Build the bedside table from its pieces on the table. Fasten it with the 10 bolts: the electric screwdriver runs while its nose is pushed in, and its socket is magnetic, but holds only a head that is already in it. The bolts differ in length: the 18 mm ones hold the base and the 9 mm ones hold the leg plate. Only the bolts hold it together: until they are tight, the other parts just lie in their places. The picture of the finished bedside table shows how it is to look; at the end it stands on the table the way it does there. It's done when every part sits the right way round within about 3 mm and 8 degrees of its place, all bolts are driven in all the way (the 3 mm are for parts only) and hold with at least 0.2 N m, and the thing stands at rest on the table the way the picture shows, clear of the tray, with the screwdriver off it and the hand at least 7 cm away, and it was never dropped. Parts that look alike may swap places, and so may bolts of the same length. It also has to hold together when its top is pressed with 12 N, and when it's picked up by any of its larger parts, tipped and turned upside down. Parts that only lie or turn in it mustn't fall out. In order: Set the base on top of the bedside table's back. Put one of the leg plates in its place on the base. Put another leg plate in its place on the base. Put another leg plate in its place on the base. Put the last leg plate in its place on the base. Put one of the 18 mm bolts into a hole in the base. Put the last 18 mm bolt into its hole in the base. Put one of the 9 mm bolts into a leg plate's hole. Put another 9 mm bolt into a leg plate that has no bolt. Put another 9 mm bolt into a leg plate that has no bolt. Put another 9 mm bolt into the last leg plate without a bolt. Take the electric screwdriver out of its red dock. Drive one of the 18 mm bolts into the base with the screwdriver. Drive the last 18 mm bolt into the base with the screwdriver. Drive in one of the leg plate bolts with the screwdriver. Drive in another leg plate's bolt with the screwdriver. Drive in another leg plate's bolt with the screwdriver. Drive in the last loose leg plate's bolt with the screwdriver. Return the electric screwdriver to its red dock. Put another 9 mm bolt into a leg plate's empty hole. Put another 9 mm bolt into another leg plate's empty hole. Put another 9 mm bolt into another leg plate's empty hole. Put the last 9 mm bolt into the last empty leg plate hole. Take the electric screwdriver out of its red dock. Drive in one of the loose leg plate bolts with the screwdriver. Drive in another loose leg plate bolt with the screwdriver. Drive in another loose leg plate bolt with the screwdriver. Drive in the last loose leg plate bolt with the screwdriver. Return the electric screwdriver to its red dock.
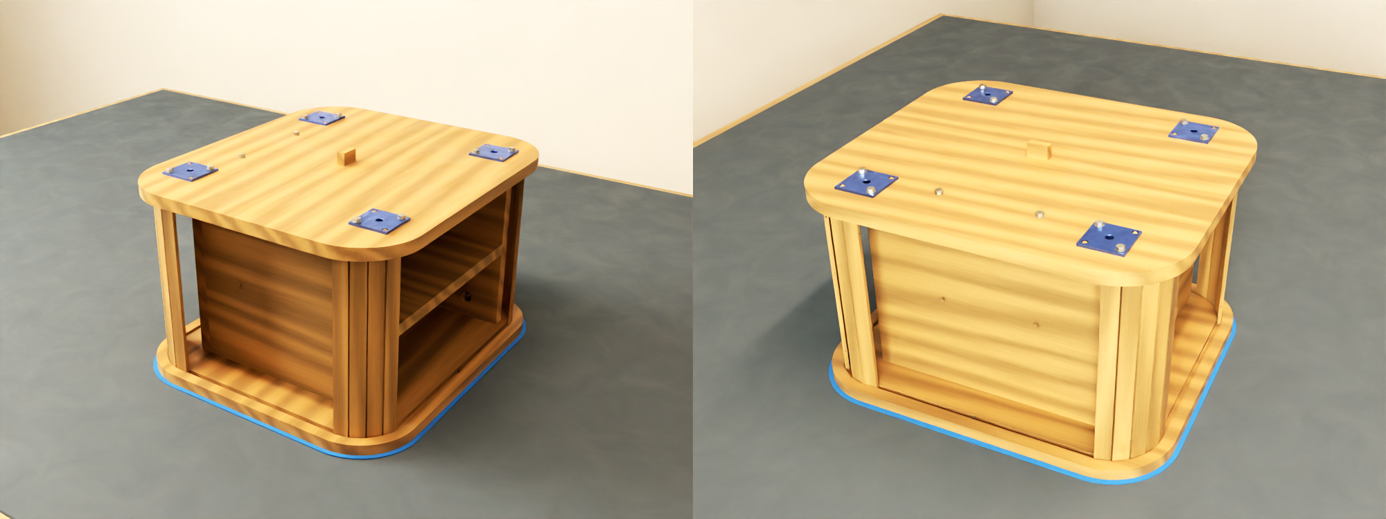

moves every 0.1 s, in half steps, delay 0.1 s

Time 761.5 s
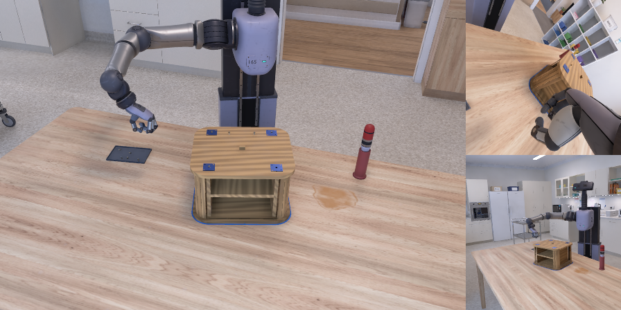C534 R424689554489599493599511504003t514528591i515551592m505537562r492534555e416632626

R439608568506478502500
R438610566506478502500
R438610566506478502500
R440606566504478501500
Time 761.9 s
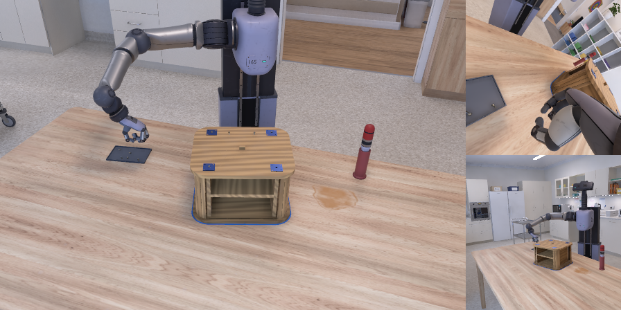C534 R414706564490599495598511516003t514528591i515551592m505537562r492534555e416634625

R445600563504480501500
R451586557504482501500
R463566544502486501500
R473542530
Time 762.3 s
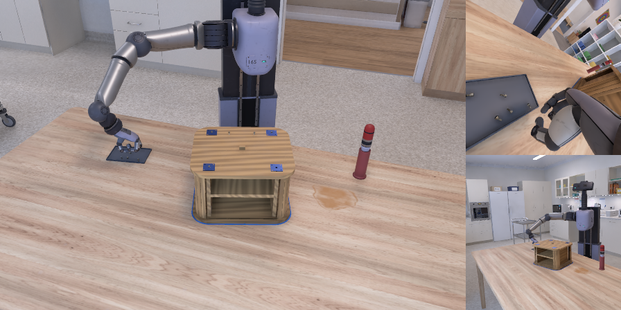C534 R405723574490599496596510528003t514528591i515551592m505537562r492534555e417635620

R485522517
R493508509501498502500
R499502504
hold
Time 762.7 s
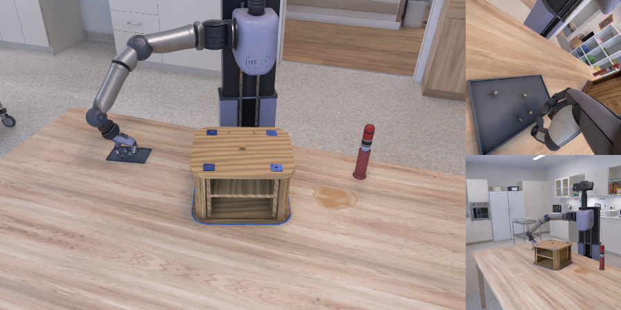C534 R403726576490599496595511529003t514528591i515551592m505537562r492534555e418636618

R504498501500500500500
hold
hold
R502498501
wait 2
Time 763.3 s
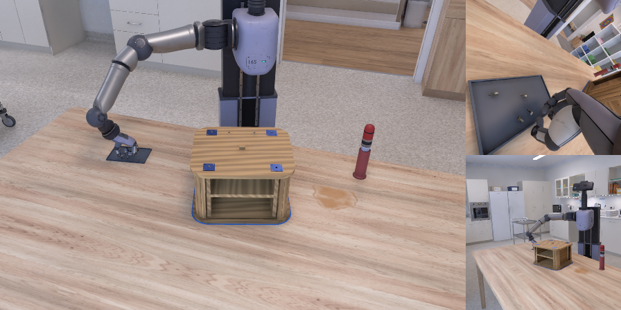C534 R403726577490599496595511530003t514528591i515551592m505537562r492534555e418636618

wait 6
R500504508499500504500
R498512514498500506500
R497516518498500508500
R497518518498502508500
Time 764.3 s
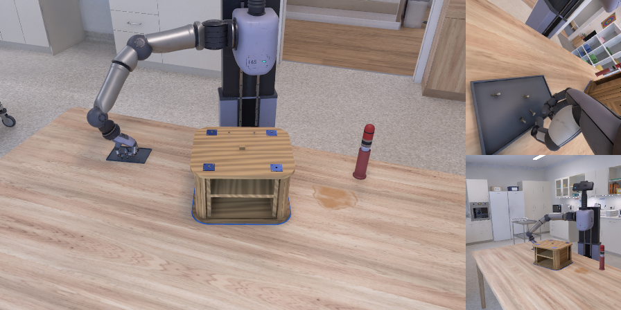C534 R402728578488599496595513529003t514528591i515551592m505537562r492534555e418636620

R499516512
R500514508
R501510504499500502500
R501508502
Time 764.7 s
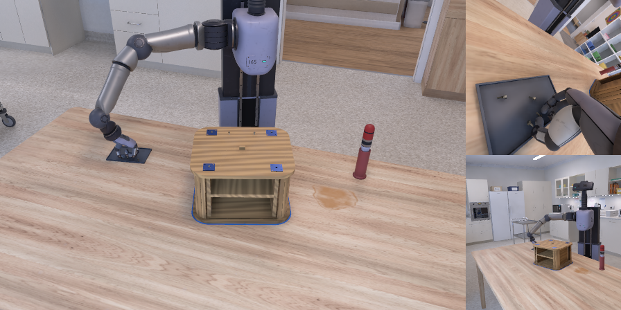C534 R402731580485599495595515529003t514528591i515551591m505537562r492534555e417637620

hold
R501504502
hold
hold
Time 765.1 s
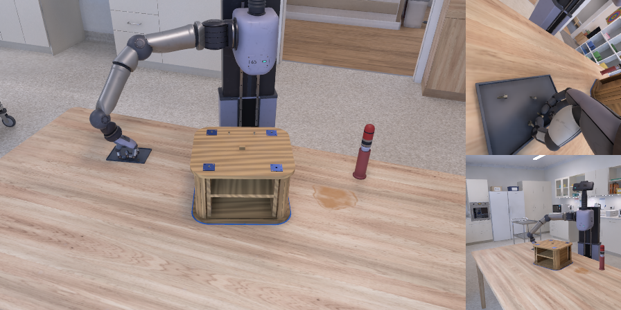C534 R402731580485599495594515529003t514528591i515550591m505537562r492534555e417637620

Ri499501502
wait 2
Ri499502502
R499500502
Rt501501499i500501501
Rt501504499i501498500m500500499r500500499
Rt501505498i501496499m500500497r500500497
hold
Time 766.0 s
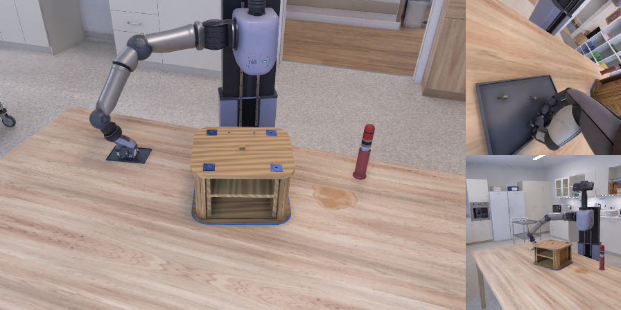C534 R402731580485599495594515529000t515531590i516548591m505537561r492534554e417637620

Rm500500497
Rt500502499i500498499m500500497r500500498
Rt500502500i500499500r500500498
Rt500502500i500498500m500500497r500500498
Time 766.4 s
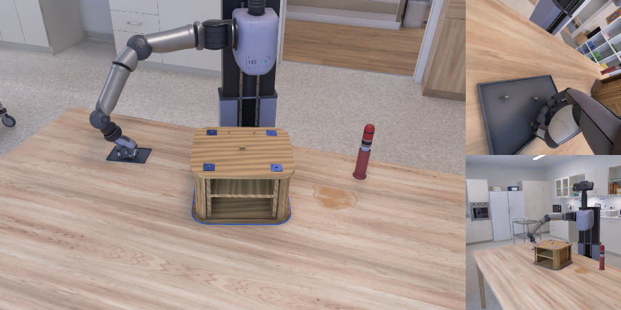C534 R402731580485599495594516529000t515533589i516546590m506537557r492534551e417637620

Rt500502500r500500498
Rt500503499i500497499m500500498r500500498
Rm500500498r500501498
Rt500503499m500500498r500501498
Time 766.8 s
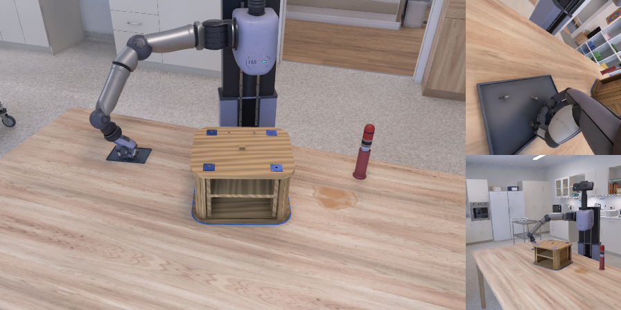C534 R402731580485599495594516529000t515534589i516545590m506537555r492534549e417637620

Rm500501498
Rr500501499
hold
Rr500501499
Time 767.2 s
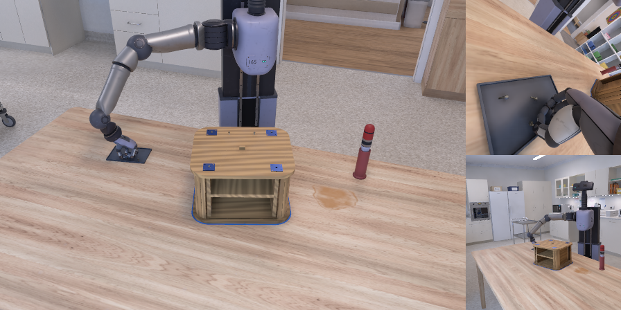C534 R402731580485599495594516529000t515534589i516545590m506538553r492535548e417637620

R502496501
hold
R502494501
Ri501497499
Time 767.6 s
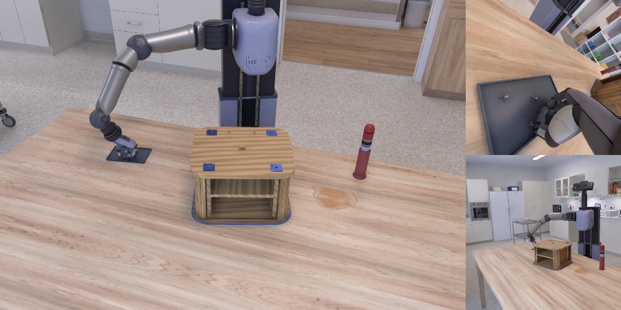C534 R402731580485599495594516529000t515534589i516546590m506538553r492536547e417637621

R504494501
R504492501t500503499
R502492501t500504498
Ri500497498
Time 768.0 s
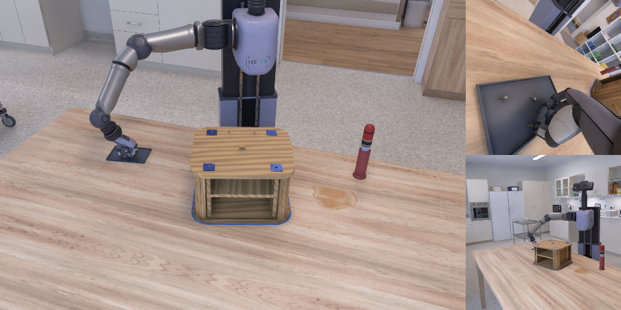C534 R402730580485599495594516529000t515534590i516545591m506538553r492536547e417636621

Ri500496498
hold
hold
hold
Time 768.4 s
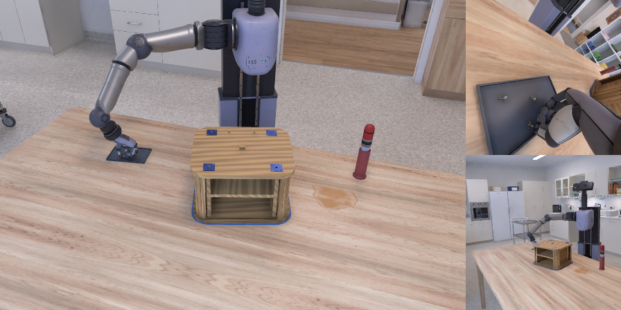C534 R402730580485599495594516529000t515534590i516545591m506538553r492536547e417636621

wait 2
R502494501t501503499i501497499
R502490501t500502499i500498499m500500501r500500501
R502482501m500499502r500499502
R502472501i500499499m500499503r500499503
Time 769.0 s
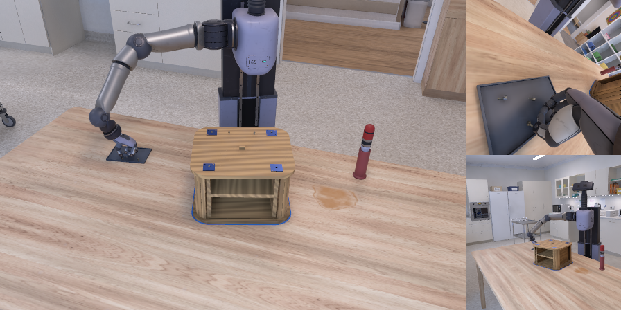C534 R402729580485599495594516529000t515534590i516545591m506538554r492536548e417636622

R502470501t500501499m500499503
R502474501r500500502
R502482501m500500502
Ri500499500r500499502
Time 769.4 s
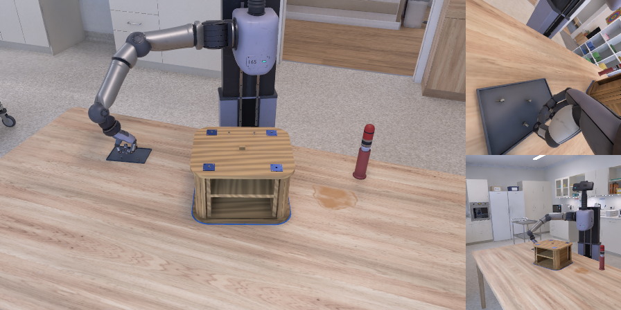C534 R402725580485599495594516529000t515534590i516546591m506537557r492535550e416636626

Rm500500502
Rt501501500
hold
hold
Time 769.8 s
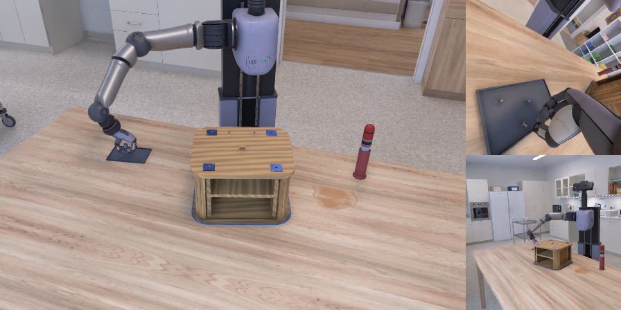C534 R402724580485599495594516529000t515534590i516546591m506537558r492534552e416636626

Rt500501500
hold
hold
hold
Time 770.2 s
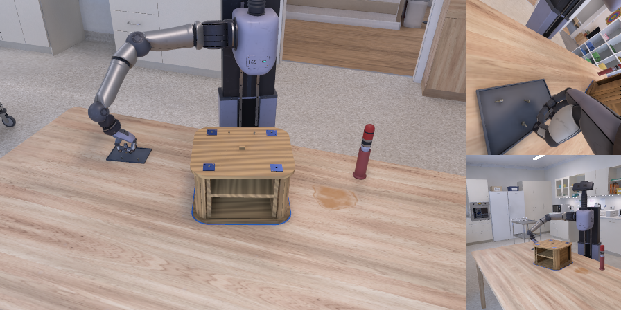C534 R402724580485599495594516529000t515534590i516546591m506537558r492534552e416636626

Rr500500501
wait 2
R504496501
R507490496500502500500
R515480490m500500501
R531462480500506500500
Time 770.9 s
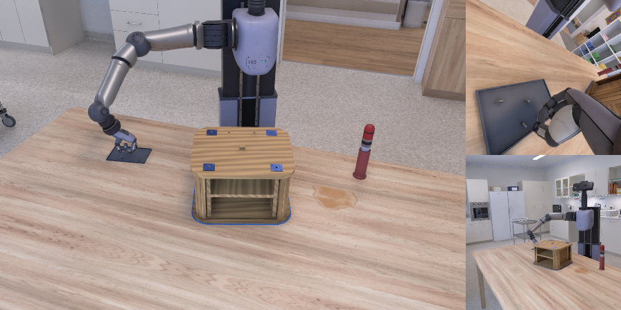C534 R402724579485599495595516529000t515534590i516546591m506537558r492534553e415636627

R550442470499510498500
R565422460499514498500
R578410453499518498500
R584404447499518498500
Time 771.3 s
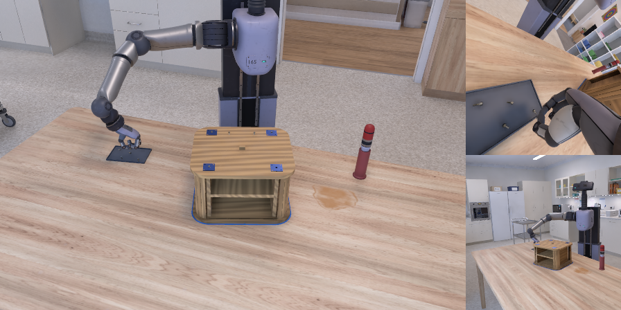C534 R410715575486599495596515523000t515534590i516546591m506536559r492534553e414637632

R587402443501520498500
R588400444501520496500
R590400446499520496500
R588400446499518496500
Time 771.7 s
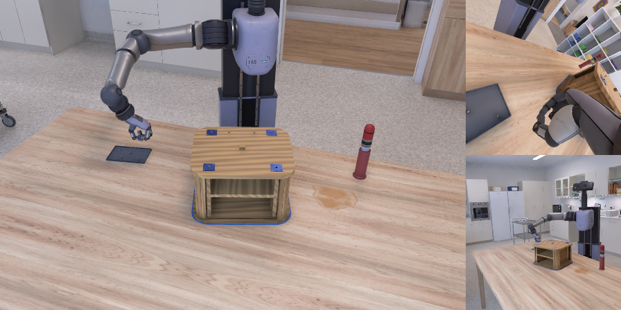C534 R425698565487599497598513512000t515534590i516546591m506536559r492534553e414636633

R586400445499518496500
R585402443499518496500
R585406441499520496500
R593418437499522496500
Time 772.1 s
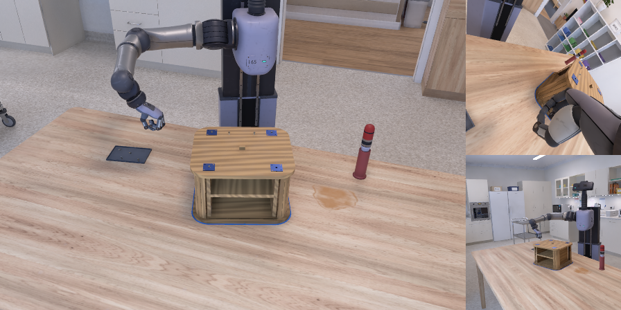C534 R436684557488599498599512503000t515534590i516546591m506536559r492534553e415632627

R602434431499522496500e519466441
R612456426499524496500
R619478423499526496500
R622490422499526496500
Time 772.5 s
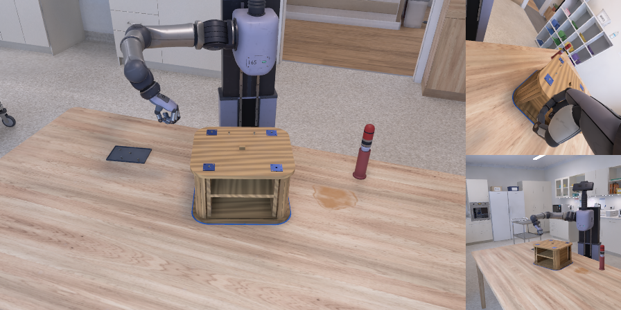C534 R454674545490600499599510489000t515534590i516546591m506536559r492534553e419626617

R621496424497526495500
R621498424497526495500
R621500424497526495500
R622504422497526495500e562480420
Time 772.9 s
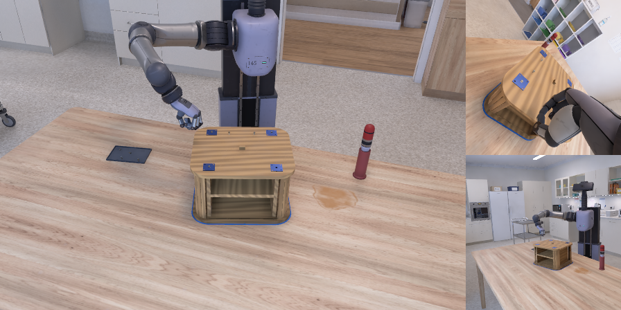C534 R473674533492600500596508475000t515534590i516545591m506536559r492534553e427620605

R620508421497526495500
R619512423497526495500
R617516425497528495500
R617518423497526495500
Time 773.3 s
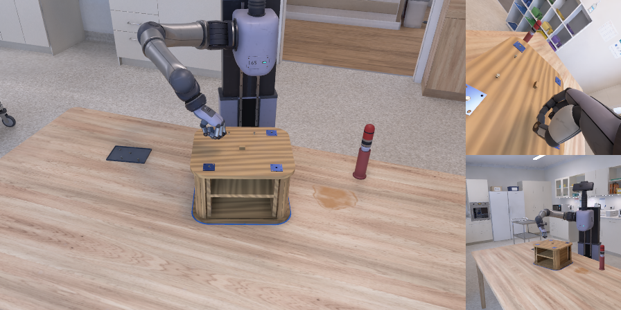C534 R490675522494600501593505463000t515534590i516545591m506536559r492534553e438617592

R616522420497526495500
R619520417497526495500
R621518416497526495500
R616516420497526497500
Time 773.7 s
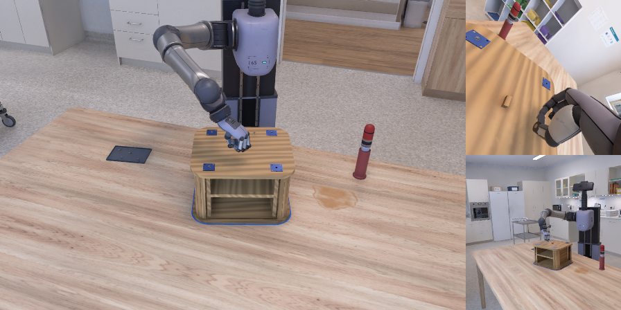C534 R508678510497600501587503450000t515534590i516545591m506536559r492534553e455618581

R607516428497524497500
R587512443497520497500
R563510460497514497500
R538506477
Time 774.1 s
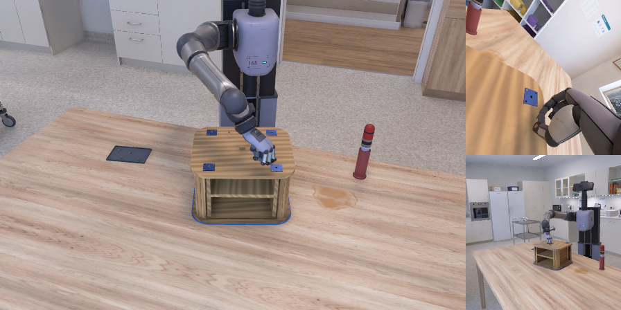C534 R526681498499600501580501439000t515534590i516545591m506536559r492534553e472622575

R520502489498504499500
hold
hold
hold
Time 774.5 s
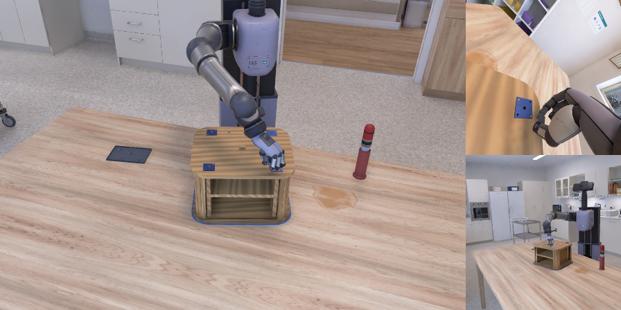C534 R528681496500600500578500438000t515534590i516545591m506536559r492534553e475623574

hold
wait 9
R503500505
R504500507
R510502515
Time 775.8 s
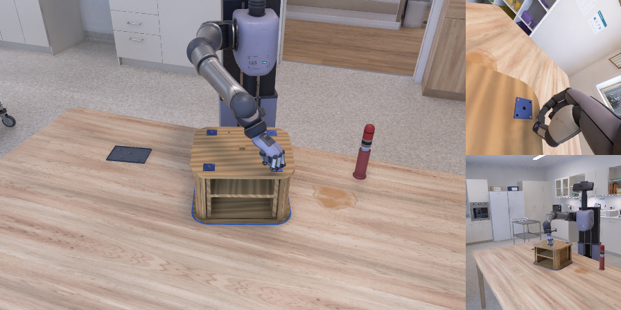C534 R528682497500600500578500438000t515534590i516545591m506536559r492534553e475623574

R514506523
R519508528e487492503
R517510528
R515510521
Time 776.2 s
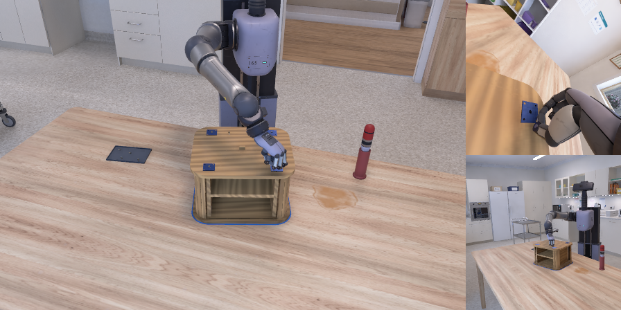C534 R530683500500600500578500438000t515534590i516545591m506536559r492534553e473622575

R508510515
hold
R503504505
hold
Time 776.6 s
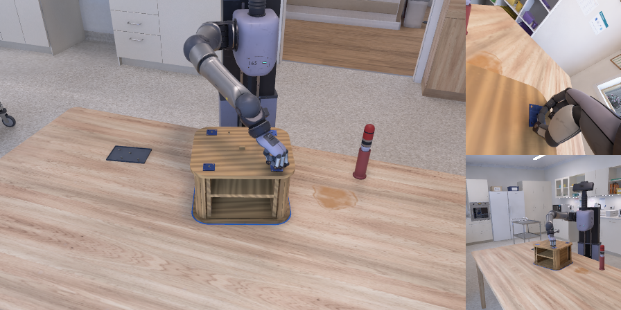C534 R531685502500600500578500438000t515534590i516545591m506536559r492534553e473621575

hold
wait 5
Rt500499500i500501500
Rt500498500i500502500
Rt500496500i500504500
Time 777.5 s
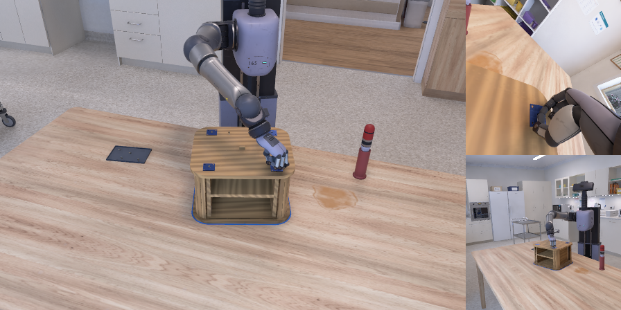C534 R531685502500600500578500438000t515534590i516546591m506536559r492534553e473622575

Rt500493500i499506500m500500501r500500501
Rm500500502r500500502
Rm500500503r500500502
Rr500500502
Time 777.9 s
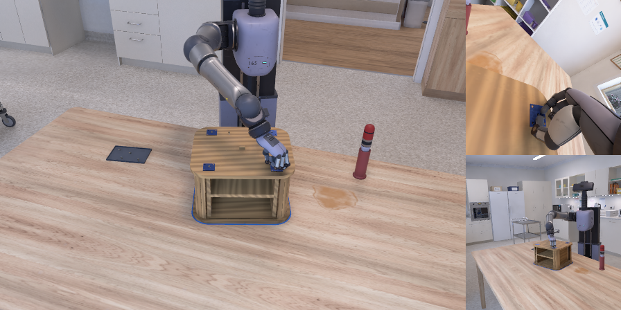C534 R531685502500600500578500438003t515528590i515551591m506536560r492534554e473622575

hold
Rt500499500i500501500
R502494501
R502490501t500498500i500502500
R496486499496500505500
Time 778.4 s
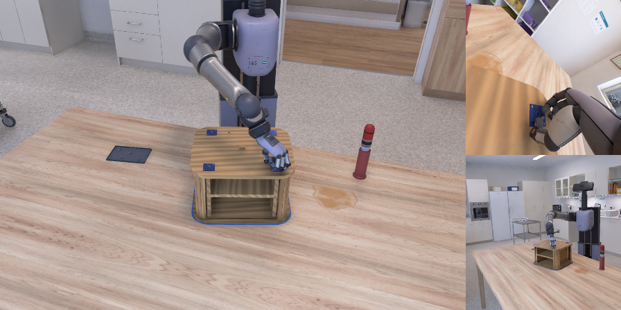C534 R531684501500600500578500438006t515526590i515553591m506537562r492534555e473622575

R488482499492500512500t500497500i500502500
R480482498488500520500
R473486499487500523500i500502500
R473490499487500523500
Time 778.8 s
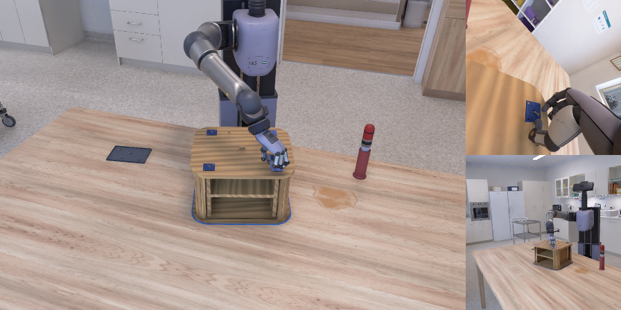C534 R528682501490599494578504438010t515523590i515555591m506537562r492534555e473617576

R479494500491500518500
R487496501492500512500
R494496500
hold
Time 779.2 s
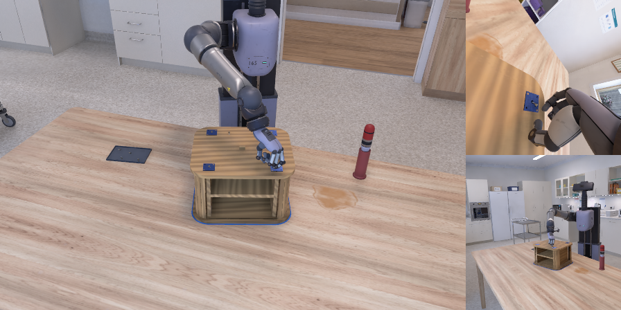C534 R525682500483598491578507438010t515523590i515556592m506537562r492534555e473614576

hold
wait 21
R501500502500498500500
R503500503500496500500
R503504503500494500500
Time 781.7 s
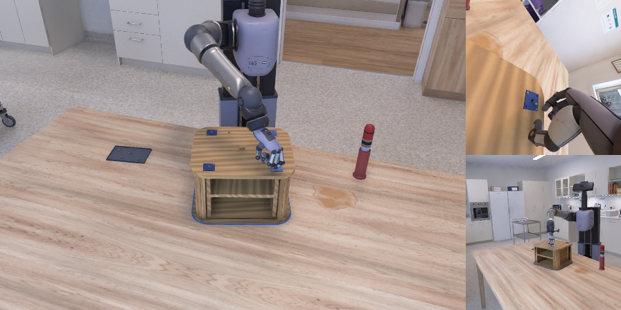C534 R525682500483598490578507438010t515523590i515556592m506537562r492534555e473614576

R505506504500490500500
R503508503502490501500
R503508503502490501500
R505506504
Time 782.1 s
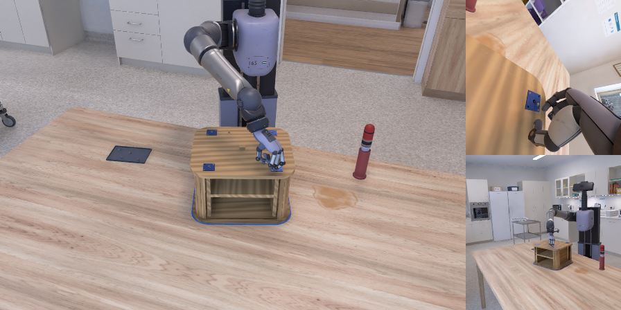C534 R525683500483598490581508442010t515523590i515556592m506537562r492534555e473616576

R505504505500496500500
R506500508
R506498510
R506498510
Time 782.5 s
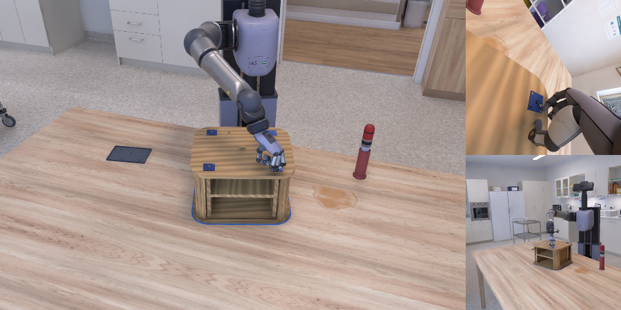C534 R526684501484598490582508444010t515523590i515556592m506537562r492534555e473616576

R506498508
R506500508
R506500508
R506500508
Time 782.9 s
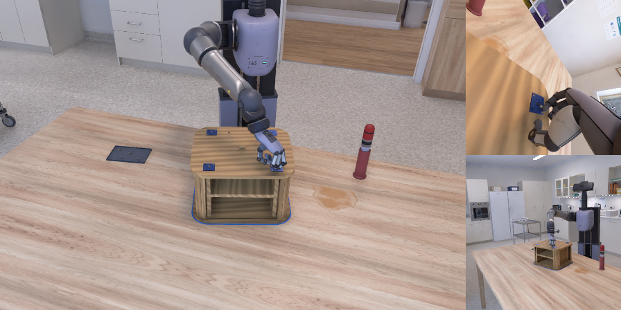C534 R527684502484598490582508444010t515523590i515556591m506537562r492534555e473616576

R506498510
R506496510
R506496510
R507498510
